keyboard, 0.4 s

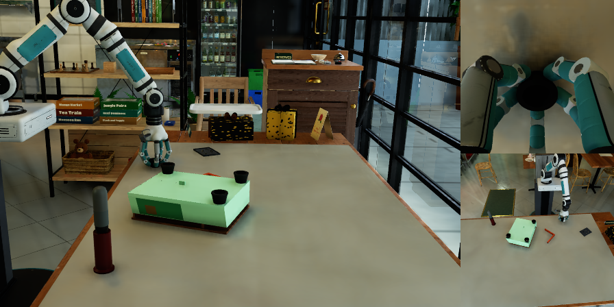R -283 551 1855, 0 100 0, -31 0 95, 35, tips 0 -26 146, 24 -8 146, 15 21 146, -15 21 146, -25 -8 146. Base. Camera 573, 0 27 96, 100 -2 0

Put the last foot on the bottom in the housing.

> d1 r30 s40 x15
